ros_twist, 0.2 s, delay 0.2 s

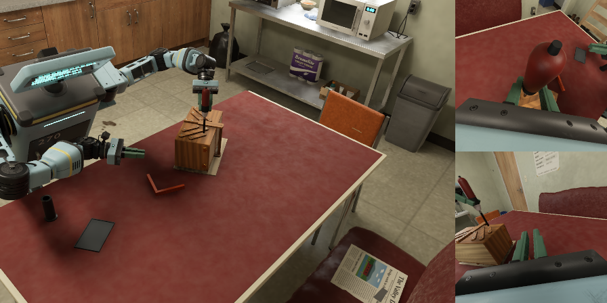R 465 141 241, 68 73 -10, 73 -68 0, 11. L 457 490 312, 54 -51 -67, -69 -73 0, 33. Base. Camera 1482 -586 1174, -51 63 -59, 73 68 8

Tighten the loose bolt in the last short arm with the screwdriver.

right_twist: {linear: {x: 0.000, y: 0.000, z: 0.000}, angular: {x: 0.00, y: 0.00, z: 0.00}}
right_gripper: {position: 0.011}
left_twist: {linear: {x: 0.000, y: 0.002, z: 0.000}, angular: {x: 0.00, y: 0.00, z: 0.00}}
left_gripper: {position: 0.023}
cmd_vel: {linear: {x: 0.000, y: 0.000}, angular: {z: 0.00}}
